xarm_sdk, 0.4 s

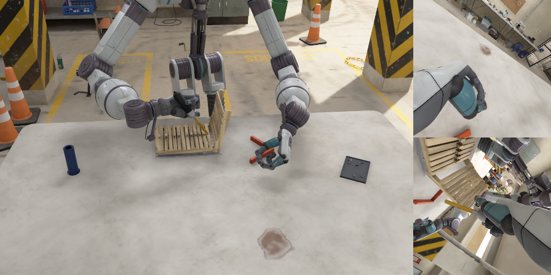R 529 -249 265, 60 79 15, -79 61 -9, 0, tips 85 117 98, 31 59 101, 7 49 87. L 698 -105 62, -22 -85 -48, -95 6 32, 0, tips 25 -49 133, 28 -65 135, 9 -56 79. Base. Camera 1711 -815 966, -75 37 -54, 44 90 0
right.set_servo_cartesian([529.0, -248.9, 265.0, -29.5, 80.0, 23.1])
right.set_gripper_position(0)
right.move_thumb(85.3, 117.0, 97.5)
right.move_index(31.3, 58.7, 100.8)
right.move_middle(6.8, 48.9, 86.8)
left.set_servo_cartesian([698.4, -104.6, 61.7, 146.3, -54.8, -65.4])
left.set_gripper_position(0)
left.move_thumb(24.7, -49.4, 133.2)
left.move_index(28.4, -64.8, 135.0)
left.move_middle(8.9, -55.9, 78.8)
base.move(0.0, 0.0, 0.0)

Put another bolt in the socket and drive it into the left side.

right.set_servo_cartesian([617.4, -271.0, 264.7, 8.4, 80.0, 51.6])
right.move_thumb(83.3, 117.6, 98.3)
right.move_index(31.5, 58.1, 96.8)
right.move_middle(7.4, 51.1, 80.9)
left.set_servo_cartesian([675.2, -166.8, 67.5, 153.7, -64.3, -86.3])
left.set_gripper_position(1)
left.move_thumb(25.3, -54.3, 130.9)
left.move_index(29.1, -60.3, 132.3)
left.move_middle(8.8, -56.0, 79.4)
base.move(0.1, 0.0, 0.0)
